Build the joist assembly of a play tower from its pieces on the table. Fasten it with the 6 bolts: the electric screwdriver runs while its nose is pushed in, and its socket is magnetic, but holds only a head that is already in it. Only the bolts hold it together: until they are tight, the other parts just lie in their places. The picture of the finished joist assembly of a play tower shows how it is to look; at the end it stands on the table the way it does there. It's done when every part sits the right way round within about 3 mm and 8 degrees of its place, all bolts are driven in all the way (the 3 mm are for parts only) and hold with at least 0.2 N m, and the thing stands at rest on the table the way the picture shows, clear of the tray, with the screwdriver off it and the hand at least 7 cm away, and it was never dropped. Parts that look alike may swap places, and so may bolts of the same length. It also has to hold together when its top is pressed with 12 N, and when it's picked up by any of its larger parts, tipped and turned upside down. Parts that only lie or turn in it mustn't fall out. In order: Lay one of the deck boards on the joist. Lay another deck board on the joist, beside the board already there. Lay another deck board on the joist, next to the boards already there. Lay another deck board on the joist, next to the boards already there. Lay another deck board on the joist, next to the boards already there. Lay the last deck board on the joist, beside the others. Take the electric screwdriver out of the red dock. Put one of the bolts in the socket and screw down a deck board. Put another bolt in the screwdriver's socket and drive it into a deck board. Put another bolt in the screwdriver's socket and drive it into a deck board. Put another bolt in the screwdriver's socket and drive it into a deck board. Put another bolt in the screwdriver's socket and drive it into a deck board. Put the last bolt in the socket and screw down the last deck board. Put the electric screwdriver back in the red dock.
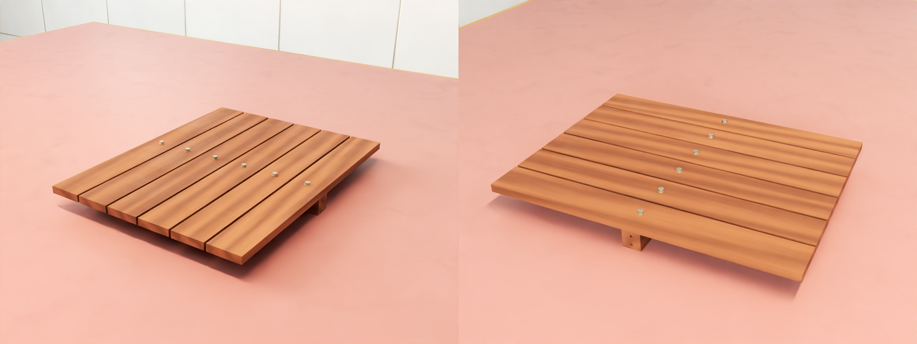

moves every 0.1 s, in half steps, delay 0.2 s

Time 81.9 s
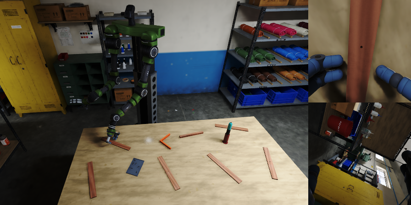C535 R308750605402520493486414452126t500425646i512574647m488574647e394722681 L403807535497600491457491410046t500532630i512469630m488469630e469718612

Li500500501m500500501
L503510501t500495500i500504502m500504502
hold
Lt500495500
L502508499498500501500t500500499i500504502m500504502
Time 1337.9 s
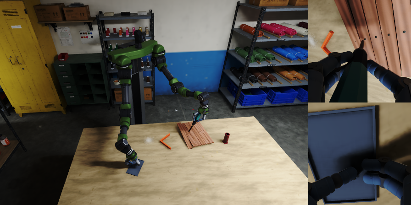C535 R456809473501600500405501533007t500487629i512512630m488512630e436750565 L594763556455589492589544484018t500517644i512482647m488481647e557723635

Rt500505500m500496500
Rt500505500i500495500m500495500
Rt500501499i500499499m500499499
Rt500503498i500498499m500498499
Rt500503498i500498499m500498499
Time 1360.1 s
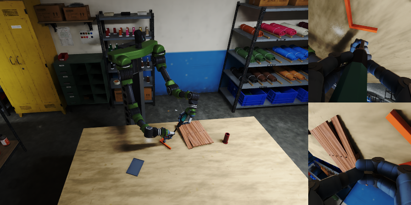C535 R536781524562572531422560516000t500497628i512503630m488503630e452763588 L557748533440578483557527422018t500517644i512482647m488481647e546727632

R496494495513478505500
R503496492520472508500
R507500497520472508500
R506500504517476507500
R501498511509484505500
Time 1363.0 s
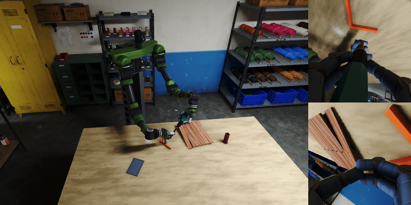C535 R536781524556571543419557511000t500497628i512504630m488503630e455759582 L557748533440578484557527422018t500517644i512481647m488481647e546727632

R488510499i500499500m500500499
R485512496
R477502493t500500499
R470492488t500500499
R465474483
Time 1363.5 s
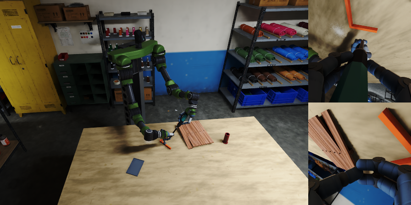C535 R534784524556571543419557512000t500496629i512504631m488503630e454759582 L557748533440578484557527422018t500517644i512481647m488481647e546727632

R463462478
R466460481t500501500i500498499m500499500
R475466485
R486480493
Ri500499499m500500501
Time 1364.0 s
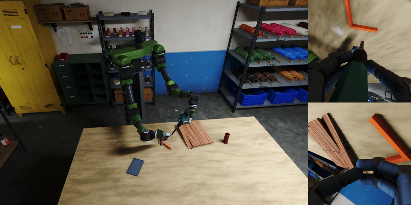C535 R527779520556571542419557512000t500496629i512504631m488503630e451758579 L557748533440578483557527422018t500517644i512481647m488481647e546727632

Rt500499500m500501500
R499496503t500499500
Rt500500499
Rt500501499m500499500
Rt500502499i500498499
hold
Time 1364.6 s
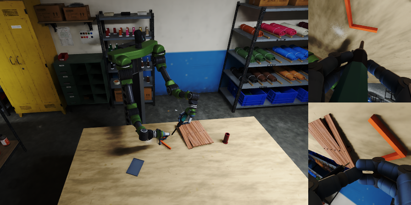C535 R525777518556571543419557511000t500496629i512504631m488503630e451758578 L557748533440578483557527422018t500517644i512481647m488481647e546727632

hold
Rt500501500i500499500
hold
Rm500501500
Rt500500501
Rt500500501i500499499
Rt500500499
Rt500500499
hold
Rt500501499m500499499
hold
hold
Ri500498499m500499500
hold
hold
Rt500501500i500499499
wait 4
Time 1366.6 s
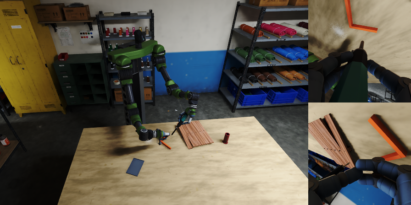C535 R525777518556571543419557511000t500496629i512504630m488503630e451758578 L557748533440578483557527422018t500517644i512481647m488481647e546727632

hold
hold
Li500522491
hold
hold
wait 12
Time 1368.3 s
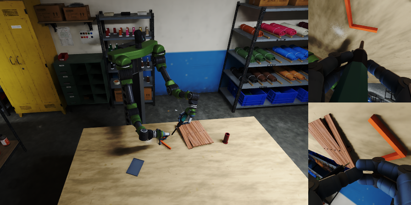C535 R525777518556571543419557511000t500496629i512504630m488503630e451758578 L557748533440578483557527422018t500517644i512481647m488481647e546727632

hold
hold
hold
hold
hold
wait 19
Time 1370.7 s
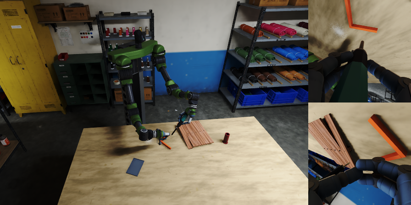C535 R525777518556571543419557511000t500496629i512504630m488503630e451758578 L557748533440578483557527422018t500517644i512481647m488481647e546727632

hold
hold
hold
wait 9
L500496504502498499500
L506500508506494495500
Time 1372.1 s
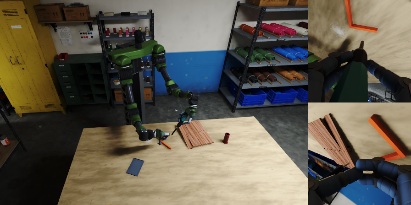C535 R525777518556571543419557511000t500496629i512504630m488503630e451758578 L557748533440578483557527422018t500517644i512481647m488481647e546727632

L512502512513486489500
L519508517522476481500
L524512522530466475500
L525518526535460470500
L528520526537458467500
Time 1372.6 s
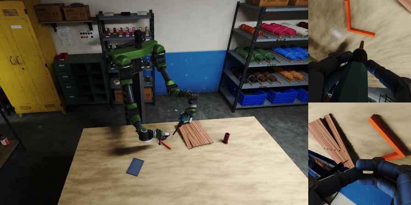C535 R525777518556571543419557512000t500496629i512504630m488503630e451758578 L559749535446582485564529429018t500517644i512481647m488481647e545727631

L531522527539456466500
L532520525541456465500
L532520525539456466500
L527518525537460467500
L522514523531466472500
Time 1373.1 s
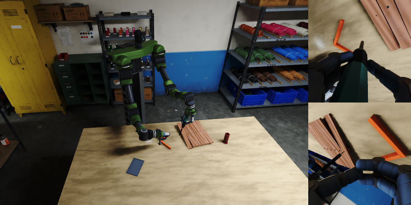C535 R525777518556571543419557511000t500496629i512504630m488503630e451758578 L566755540470595496588526461018t500517644i512482647m488481647e540724627

L517508516525474477500
L511504513
hold
L501496506
hold
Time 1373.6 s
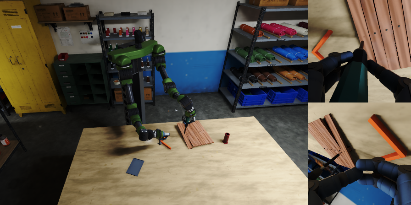C535 R525777518556571543419557511000t500496629i512504630m488503630e451758578 L571759543487598512598514487018t500517644i512482647m488481647e536714622

L500496504500500500500
hold
hold
hold
hold
